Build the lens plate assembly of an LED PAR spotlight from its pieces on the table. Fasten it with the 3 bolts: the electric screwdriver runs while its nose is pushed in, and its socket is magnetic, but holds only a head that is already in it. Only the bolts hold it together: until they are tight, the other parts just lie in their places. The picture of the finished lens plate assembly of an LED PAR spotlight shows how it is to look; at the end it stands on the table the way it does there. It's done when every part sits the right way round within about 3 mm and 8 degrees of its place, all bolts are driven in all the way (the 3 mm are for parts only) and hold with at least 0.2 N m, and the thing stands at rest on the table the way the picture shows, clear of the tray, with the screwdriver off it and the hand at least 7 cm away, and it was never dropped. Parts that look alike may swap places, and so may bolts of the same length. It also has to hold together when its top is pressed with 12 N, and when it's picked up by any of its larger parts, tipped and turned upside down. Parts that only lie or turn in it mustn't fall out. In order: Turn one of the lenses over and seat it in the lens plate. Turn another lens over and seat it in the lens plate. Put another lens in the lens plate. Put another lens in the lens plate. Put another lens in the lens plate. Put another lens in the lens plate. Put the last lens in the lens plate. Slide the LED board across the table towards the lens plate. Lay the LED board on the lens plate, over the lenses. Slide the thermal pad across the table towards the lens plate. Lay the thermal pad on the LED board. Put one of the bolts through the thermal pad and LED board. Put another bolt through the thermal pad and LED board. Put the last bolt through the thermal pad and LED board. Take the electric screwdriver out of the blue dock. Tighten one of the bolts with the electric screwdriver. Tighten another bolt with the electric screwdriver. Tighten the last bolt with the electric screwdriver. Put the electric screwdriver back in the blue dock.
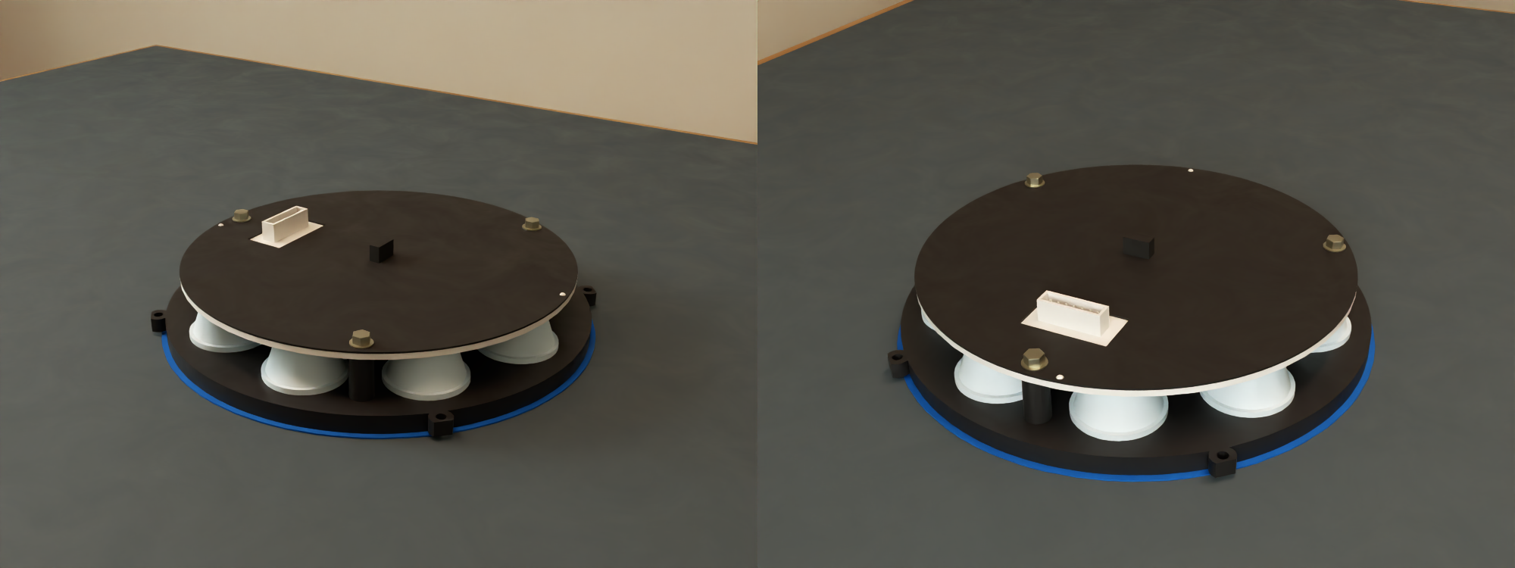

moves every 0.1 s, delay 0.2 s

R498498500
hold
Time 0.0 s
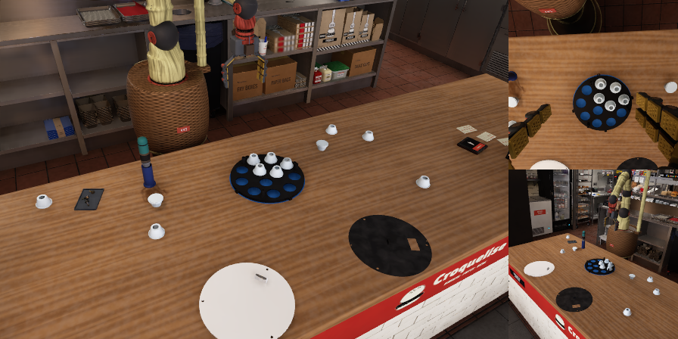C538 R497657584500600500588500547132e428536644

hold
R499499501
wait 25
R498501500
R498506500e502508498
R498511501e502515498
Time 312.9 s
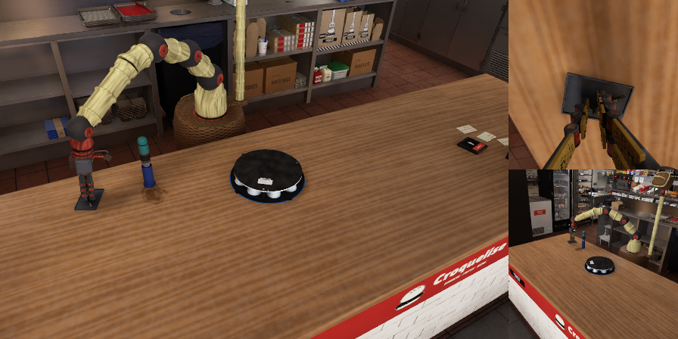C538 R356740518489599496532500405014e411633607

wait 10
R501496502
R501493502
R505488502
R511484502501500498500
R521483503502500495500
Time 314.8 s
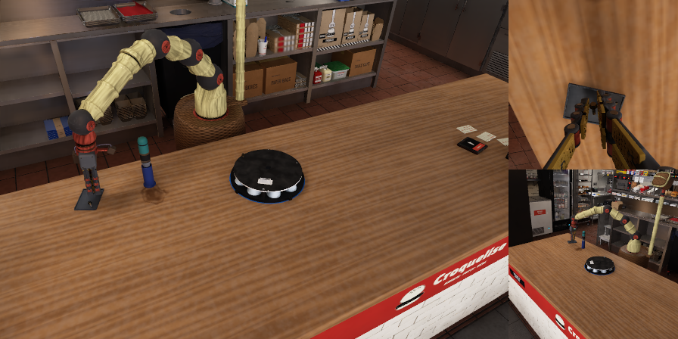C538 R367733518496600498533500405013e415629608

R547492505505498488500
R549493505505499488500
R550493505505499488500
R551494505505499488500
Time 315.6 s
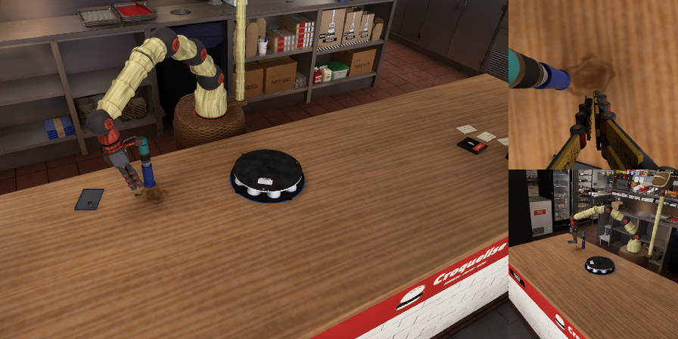C538 R407728519527596511536500407000e424628605

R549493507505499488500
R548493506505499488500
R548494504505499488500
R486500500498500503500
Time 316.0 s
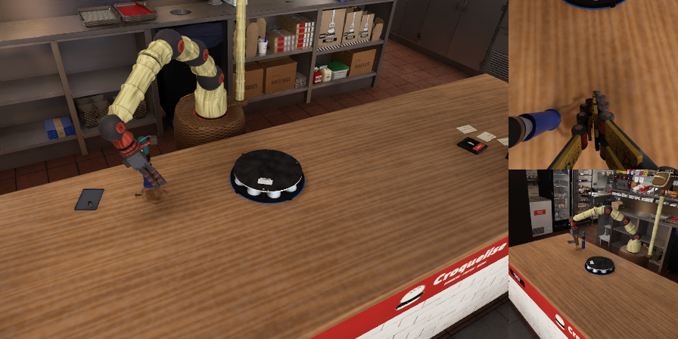C538 R427725520542589518538500408000e429628603

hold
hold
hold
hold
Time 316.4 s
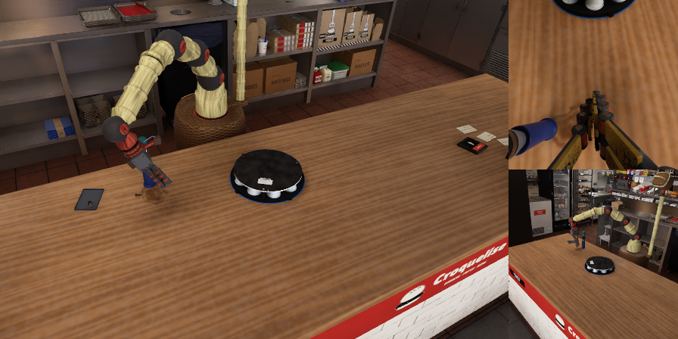C538 R426725520542589517538499408000e428628604

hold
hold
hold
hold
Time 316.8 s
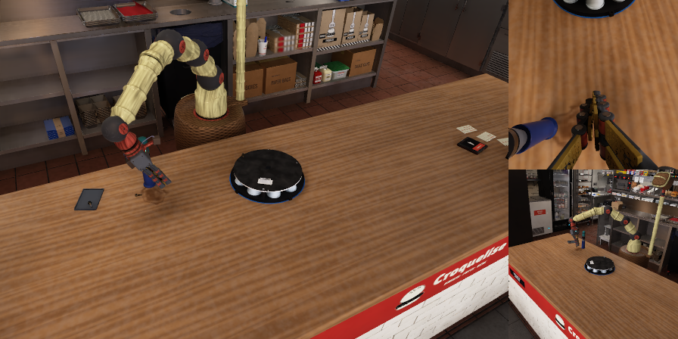C538 R426725520541589517539500408000e428628603

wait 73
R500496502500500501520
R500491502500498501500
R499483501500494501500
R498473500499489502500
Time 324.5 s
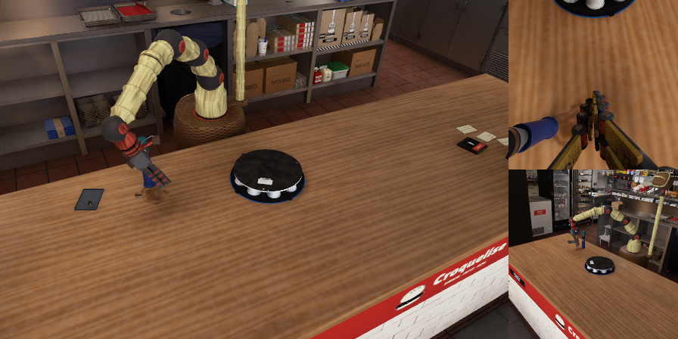C538 R426725520541590517539500408000e428628604

R497464500498484502500
R496458501497478503500
R494459503497473504500
R493464502497469504500
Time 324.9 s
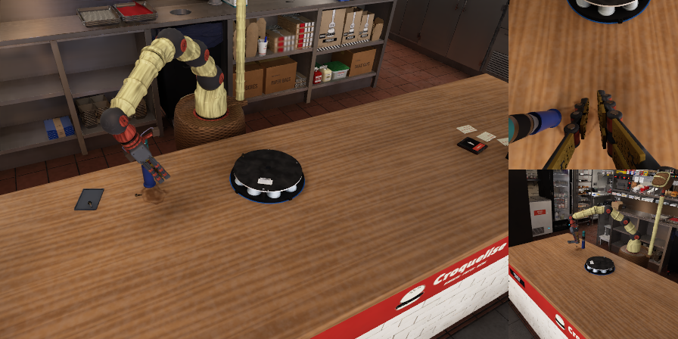C538 R425713520535591522555499417021e430626604

R492470500496466504500
R491476500495465504500
R491479501494465503500
R491483502494465502500
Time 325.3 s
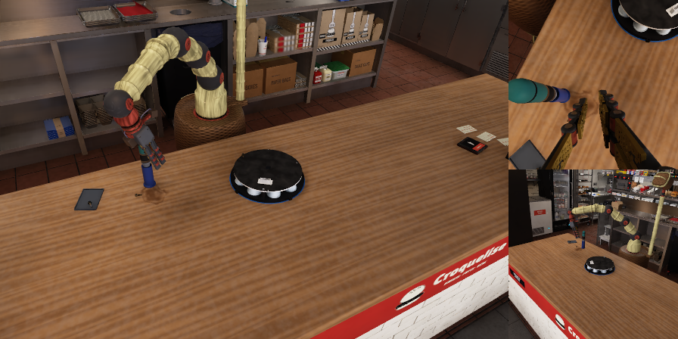C538 R422699520517594529587499450020e435625603

R492487501494465501500
R491491501494465501500
R491494501494465500500
R491496502494465499500
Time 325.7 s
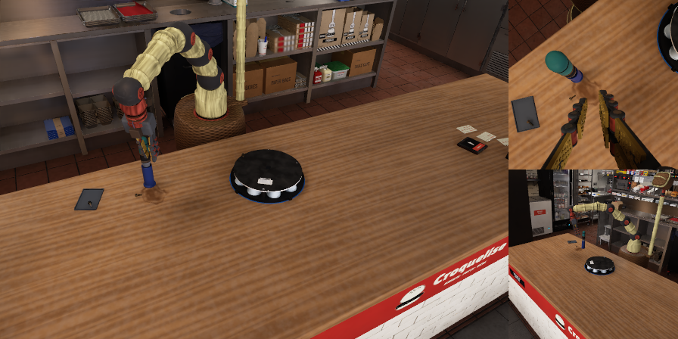C538 R418693520501597525600499499020e438619607

R491499501494465498500
R490502502494465497500
R489504501494465497500
R489507501495465496500
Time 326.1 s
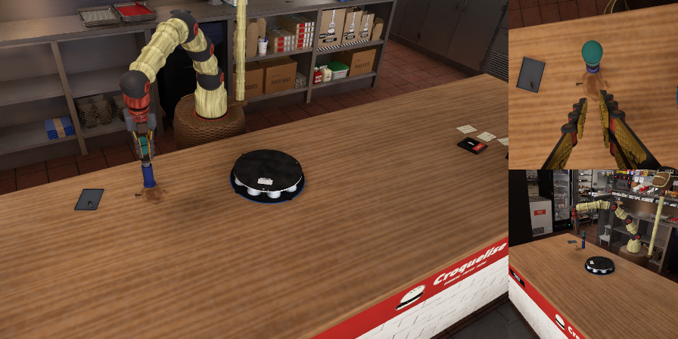C538 R414693520493599514587499548020e439613614

R489510501496465495500
R488514501497465495500
R487518503497465495500
R488521503498465494500
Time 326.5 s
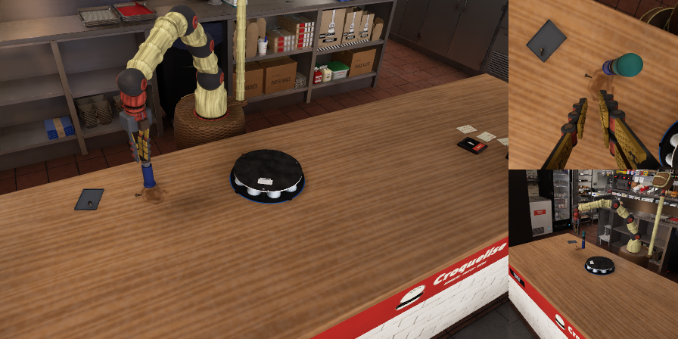C538 R409698520495600504552499585020e437610619

R489525503499465494500
R488531502500466494500
R488536500500468494500
R490540499500470494500
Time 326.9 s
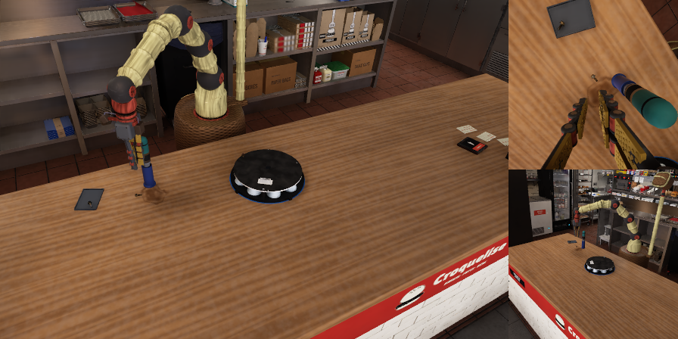C538 R404708521503600501504499600020e432613617

R492542500501474495500
R494539501501480497500
R496533501500486498500
R498522500499491499500
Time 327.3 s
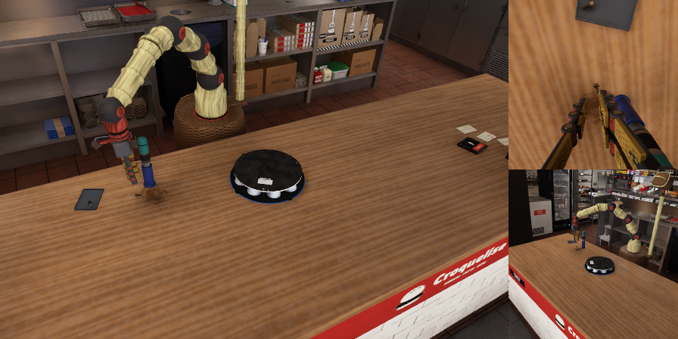C538 R400726520510599505463499593020e426623610

R499513501500495499500
R500504501500498500500
hold
hold
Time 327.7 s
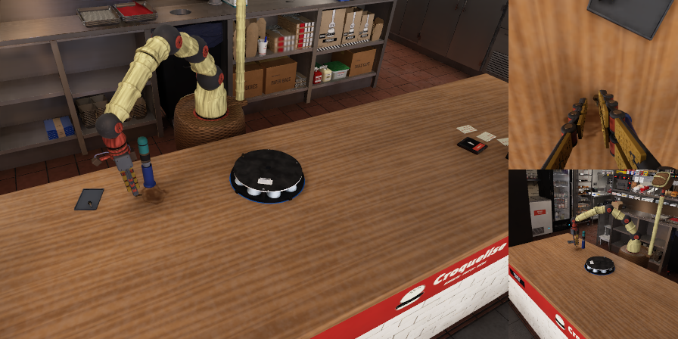C538 R399735520512599507452500588020e425626607

hold
hold
hold
hold
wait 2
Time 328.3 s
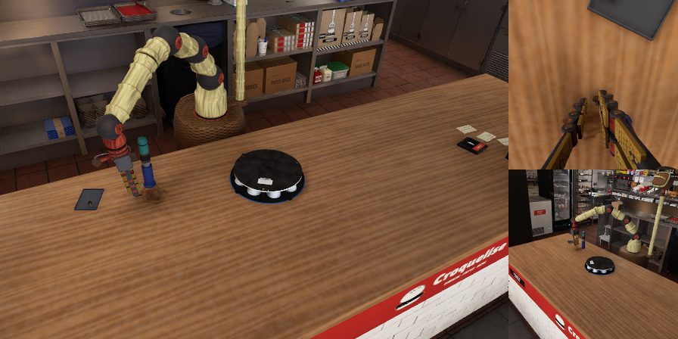C538 R399735520511599506452500588020e425626607

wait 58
R500499502
R499502503500499500500
R499505504
R499507504
R499507504499500500500
R499506504
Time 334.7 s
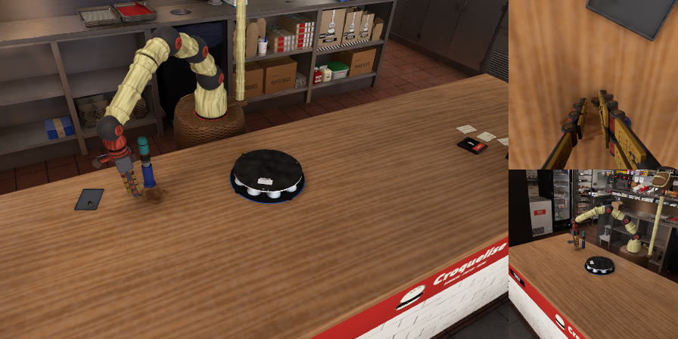C538 R398738521511599507452500588020e424627607

R500505503
R501503502
R501501501
R500499501
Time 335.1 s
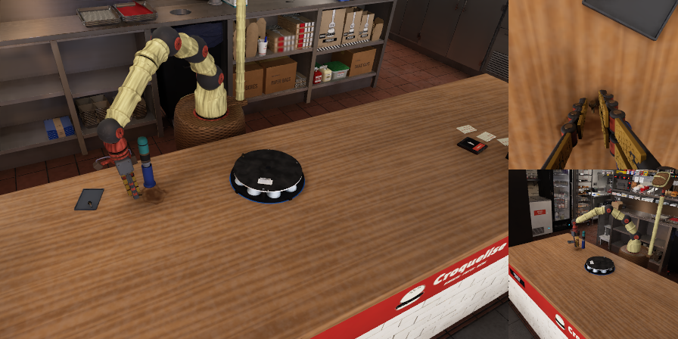C538 R398741522511599506452500588020e424627607

R500499502500500500480
R500498502
hold
hold
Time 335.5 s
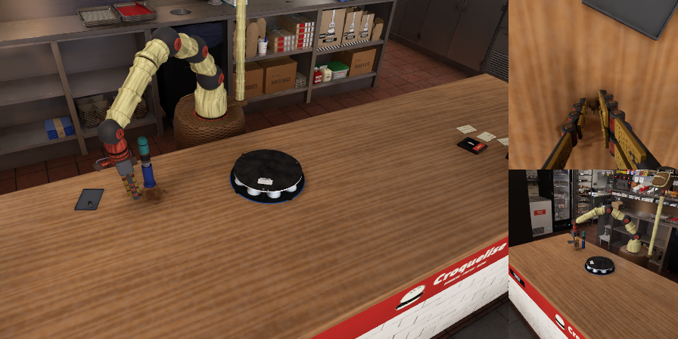C538 R398741522511599506452500588020e424627607

hold
hold
hold
hold
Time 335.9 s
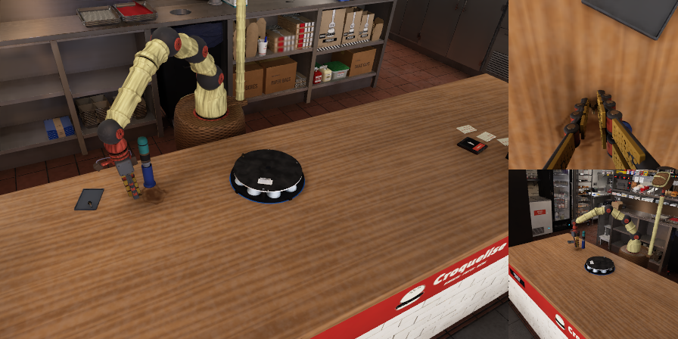C538 R398741522511599506452500588014e424627607

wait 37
R500496501
R501493500
R503488498
R506484495
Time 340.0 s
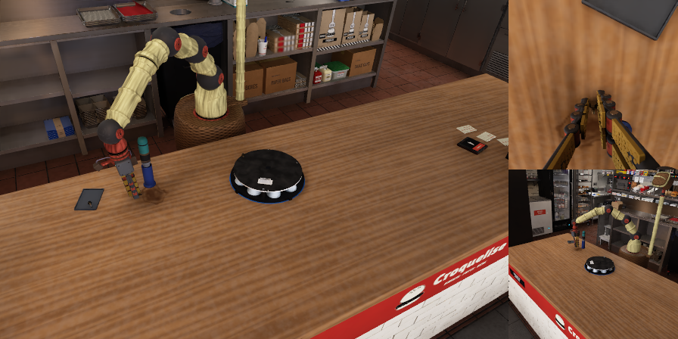C538 R398740522511599506452500588013e424627607

R510481492
R515481491
R521482493499499502500
R527484498498500504500
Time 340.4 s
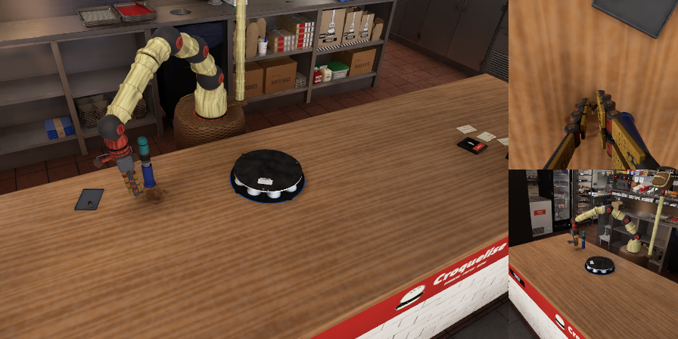C538 R402734518511599506452500588013e426626607

R534485505496500506500
R540486512494500508500
R545488517494500509500
R548489520494500510500
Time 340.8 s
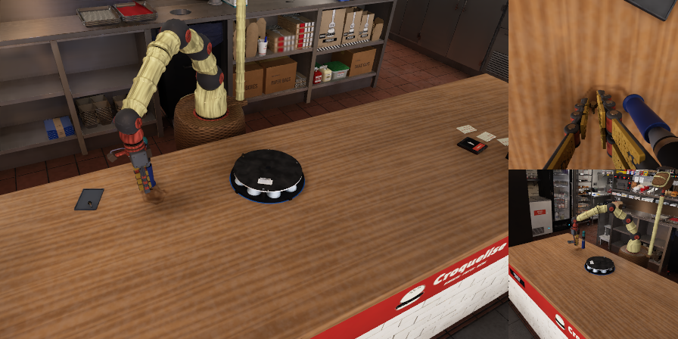C538 R415728519502600501451500587013e437617613

R549491520494500510500
R550493520494500510500
R549494521494500510500
R548495522494500510500
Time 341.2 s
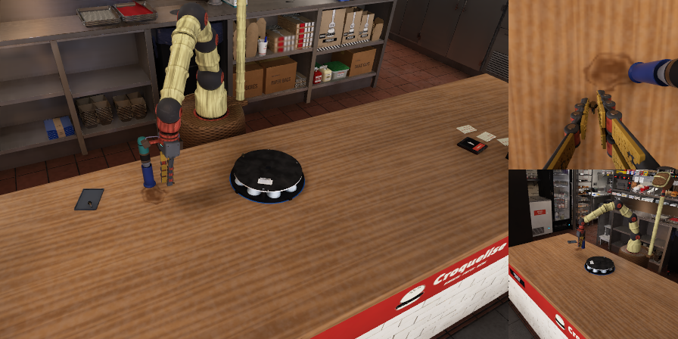C538 R436725526487599492451500587013e451608625

R547494522494501510500
R547494521494501510500
R548494520494500510500
R549495521494500510500
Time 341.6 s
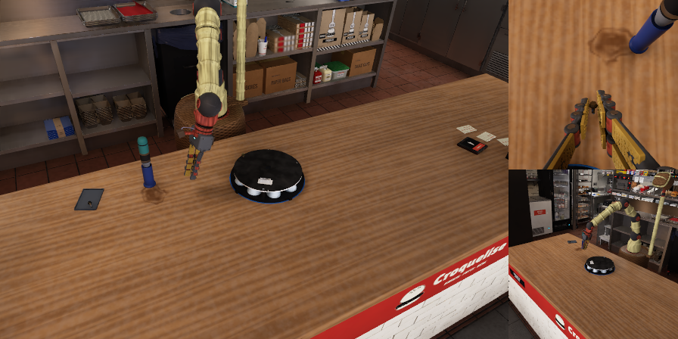C538 R459723535469594483452500588013e463603634

R549495521494500510500
R549496521494500510500
R548496520494501510500
R548497520494501510500
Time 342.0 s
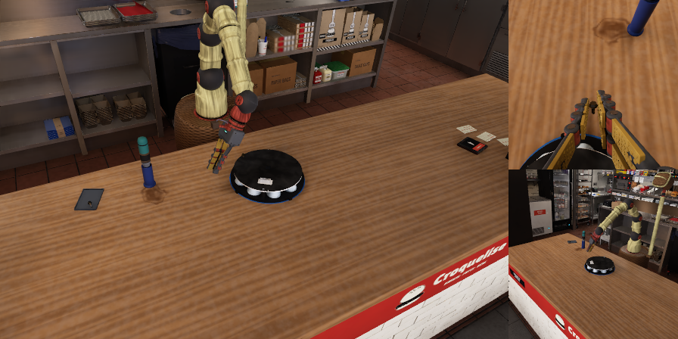C538 R478722542457587476452500588013e474603639

R548498520494500510500
R547500521494500510500
R546499520494500510500
R546498519494500510500
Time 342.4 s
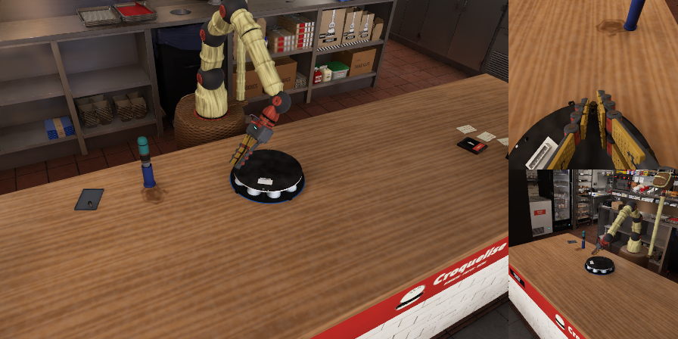C538 R499721549443576469452501588013e488607640

R547497517494500510500
R548498516494501510500
R547499518494501510500
R547499521494500510500
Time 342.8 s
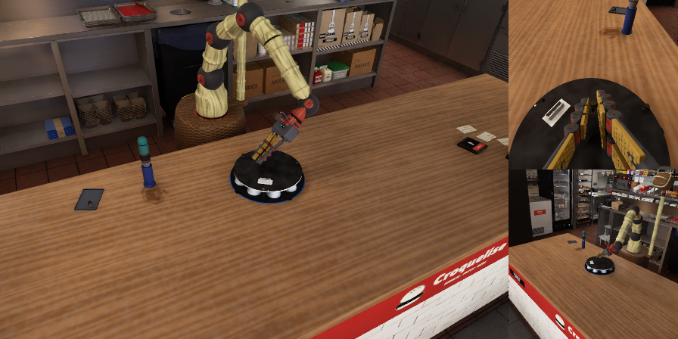C538 R523721557431562462453500588013e504615640

R547499522494500511500
R546500522494500511500
R544503519494500510500
R540504515494500509500
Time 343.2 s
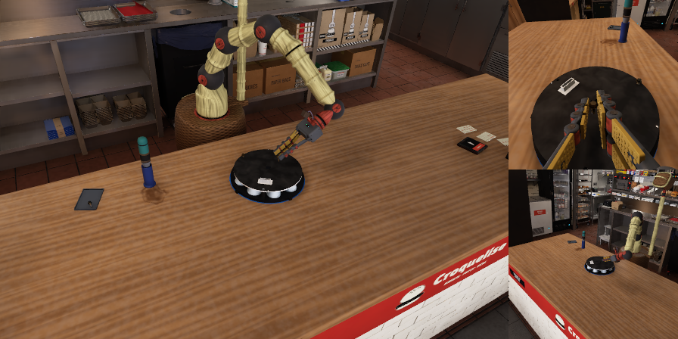C538 R541721564423548458452500588013e522627641

R531505511496500508500
R522506507497500505500
R510506503498500503500
R502504500
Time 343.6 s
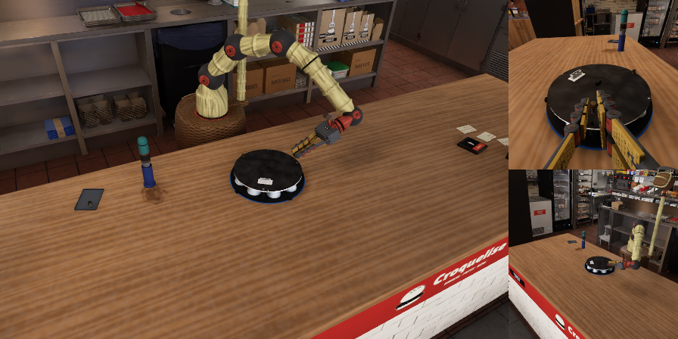C538 R556724569418536456452500588013e535639642

R499502499
hold
hold
hold
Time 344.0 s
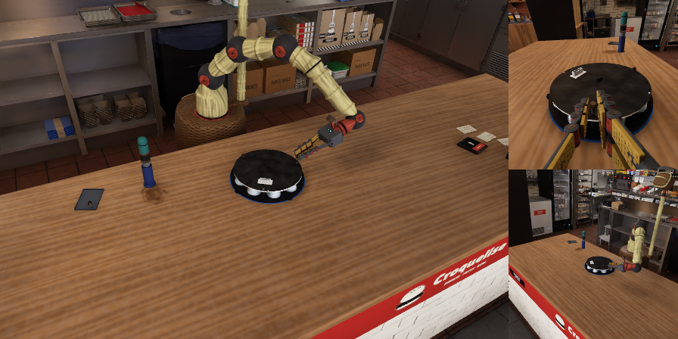C538 R557725569418535455452501588013e536642642

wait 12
R498499501501500501500
R498500501503500502500
R498502500504500502500
R498503500
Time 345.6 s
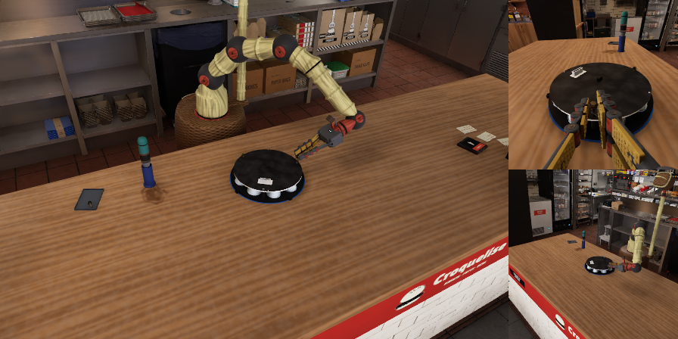C538 R557726569417535456452499588013e537642642

R498503501501500500500
R498502501
R498501501
hold
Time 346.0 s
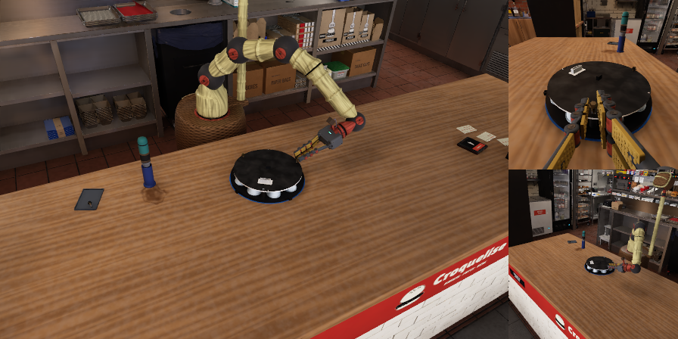C538 R557727569417535457452495588013e537643641

hold
hold
hold
hold
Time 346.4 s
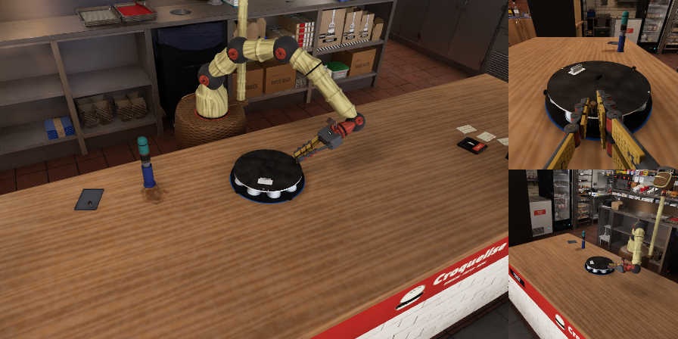C538 R556727569417535457452496588013e537643641

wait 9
R497499500
R497497500
R497496500
hold
R498498500
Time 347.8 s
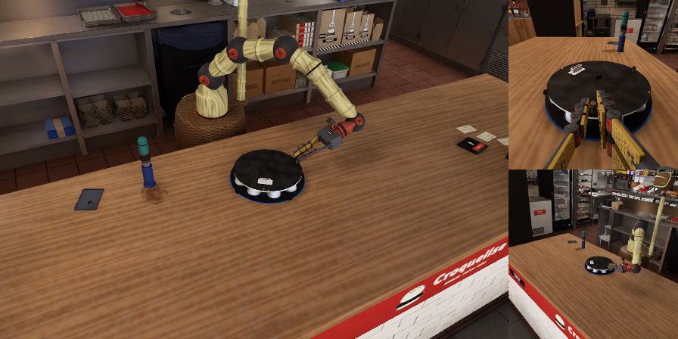C538 R556727569417535457452495588013e537643641

R499500500
R499501501
R499501501
hold
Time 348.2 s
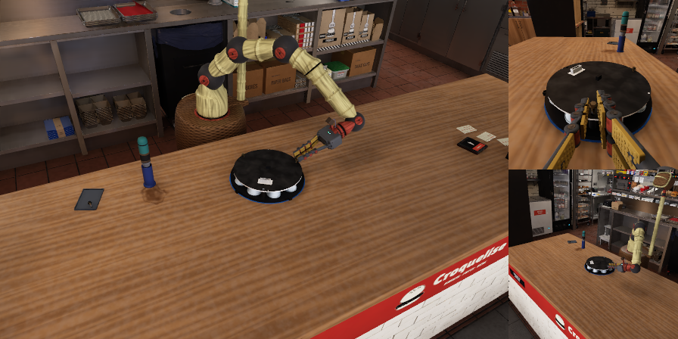C538 R556727569417535457452495588013e537643641

hold
hold
hold
hold
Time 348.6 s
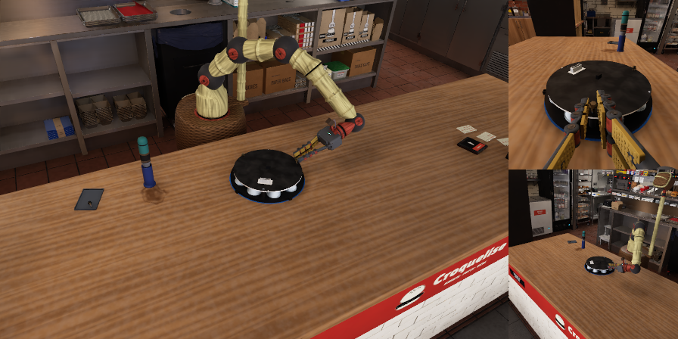C538 R556728569417535457452495588013e537643641

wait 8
R499498500500500500514
R499498500500500500508
hold
hold
hold
hold
hold
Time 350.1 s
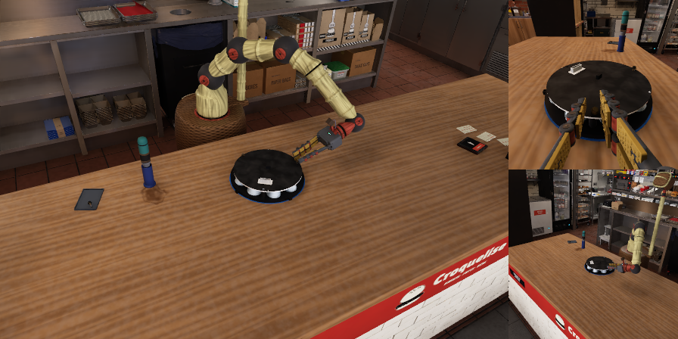C538 R556728569417535457452495588028e537643641

hold
hold
hold
hold
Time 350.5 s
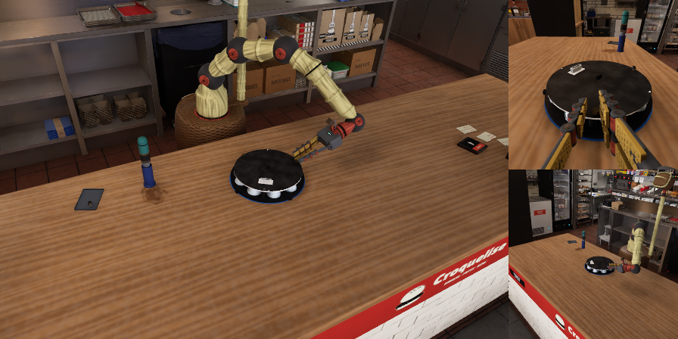C538 R556728569417535457452495588022e537643641

hold
hold
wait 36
R500496501
R501492502500500500503
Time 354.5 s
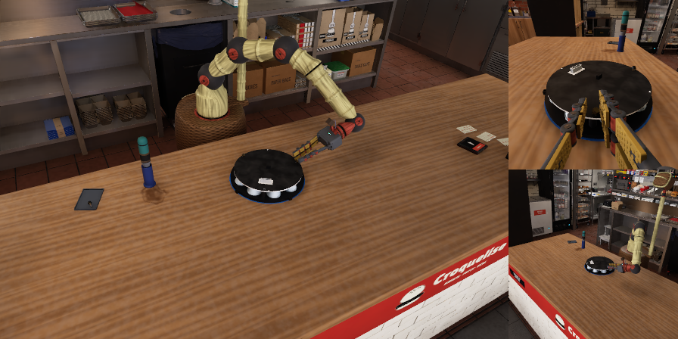C538 R556728569417535457452495588022e537643641

R499484501500501499503
R495476500501502499503
R488466498501503498503
R483459496502504497503
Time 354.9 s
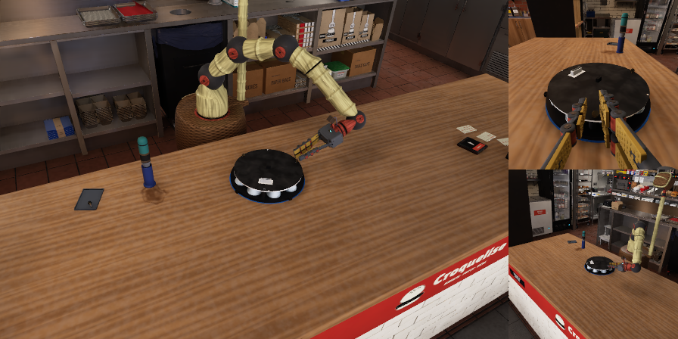C538 R556722569417536458453495588022e535640642

R477454493502505495495
R473454491502506495500
R468457489502507494500
R464462487503508494500
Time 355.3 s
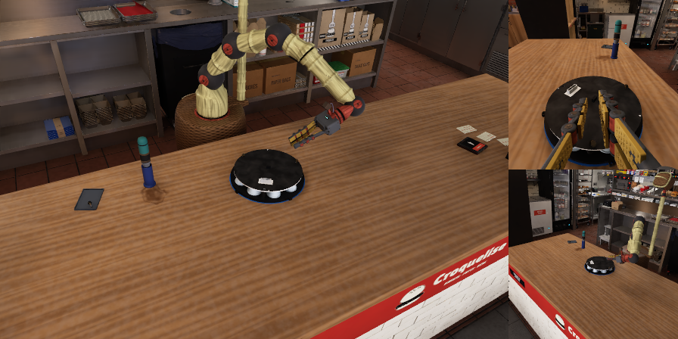C538 R547705567417542464459496591020e525627642

R461464486503508493500
R459466486502509493500
R457468486502509492500
R454473486502509492500
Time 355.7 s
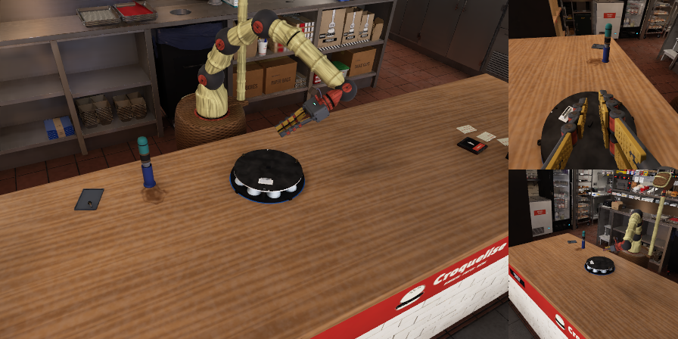C538 R531690561418552476469496595020e511615641

R453477485502510492500
R453480483502510492500
R454483483502510491500
R453484483501510491500
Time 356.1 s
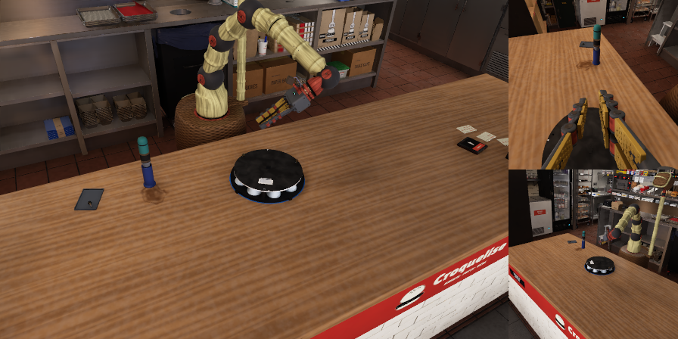C538 R512680555423562489483497598020e497608639

R451485484500510491500
R449487485500510491500
R447490485500510490500
R446492484500510490500
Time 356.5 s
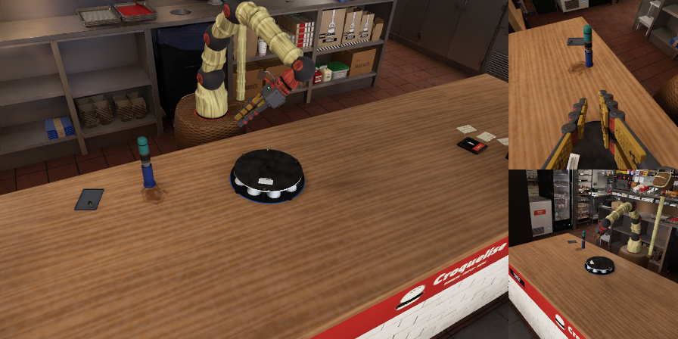C538 R492675549431573500497497600020e485603637

R447494482499510490500
R448497482499510491500
R448500483498510491500
R447502484498510491500
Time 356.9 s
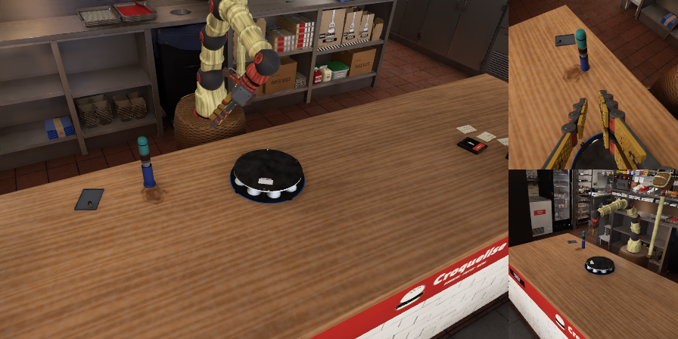C538 R469673542444582509512498599020e473601635

R447502484497511490500
R449503484497510491500
R450504484497510491500
R452505484497510491500
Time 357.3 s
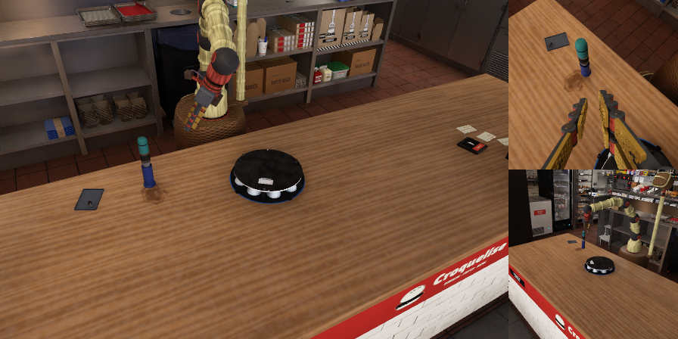C538 R447675536458590514527498596020e462602630

R451507484496510492500
R451509484496509493500
R451512485495509493500
R453514485495509492500
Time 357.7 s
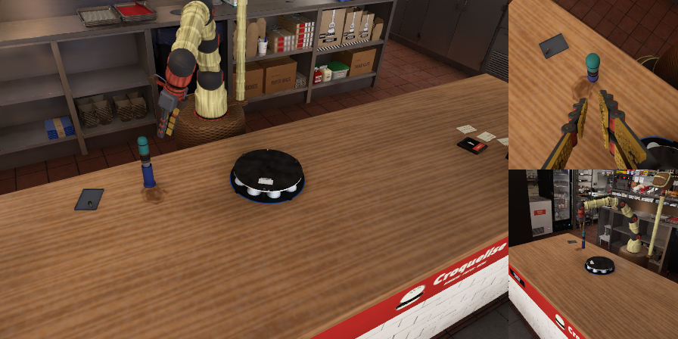C538 R426678529472595514541498591020e451605624

R455516487495509492500
R457517488495509493500
R456519488495509494500
R455522488494508494500
